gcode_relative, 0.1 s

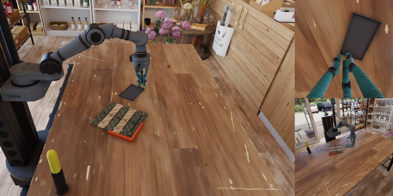R 707 71 41, 7 4 -100, -88 -47 -8, 19. Base. Camera 624 -1090 802, 9 80 -60, 100 -6 6

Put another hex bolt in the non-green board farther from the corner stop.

G91 G1 X-2.0 Y-1.9 Z-1.2 A-0.6 B1.0 C3.4 S16.5
